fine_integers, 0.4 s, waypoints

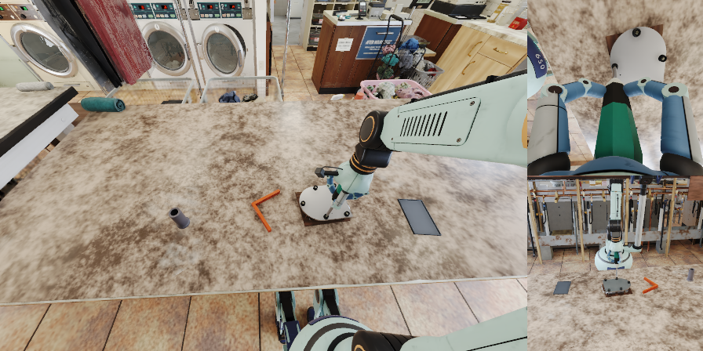R 327 -34 173, 1 4 -100, 81 -58 -1, 28, tips 0 -22 132, 20 9 133, -19 12 131. Base. Camera 57 207 639, 62 -3 -78, -4 -100 0
32707,-3372,17326,-27667,-14262,-388,2824,0,-2231,13214,1995,922,13268,-1879,1158,13148,0,0,0

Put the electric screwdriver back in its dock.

28895,-4963,23290,-27669,-14263,-390,1366,0,-463,11958,-701,-471,11013,404,-217,11213,-1,-20,0
